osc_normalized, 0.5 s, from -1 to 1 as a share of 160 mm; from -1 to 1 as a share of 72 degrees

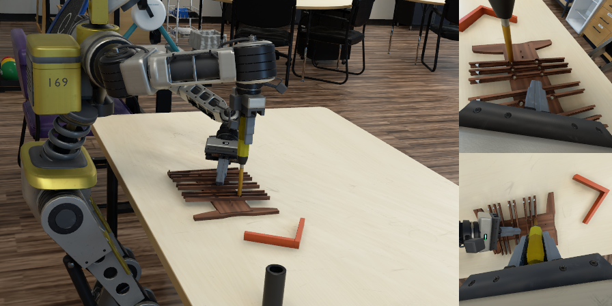R 391 -145 947, 1 -1 -100, 0 -100 1, 31. L 362 -65 797, -39 -68 -62, -87 50 0, 0. Base. Camera -263 -1587 1481, 37 86 -34, 93 -37 7

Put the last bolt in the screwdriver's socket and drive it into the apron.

[0.002, 0.005, 0.038, 0.000, 0.000, 0.000, 0.62, 0.000, 0.000, 0.000, 0.000, 0.000, 0.000, 1.00, 0.000, 0.000, 0.000]
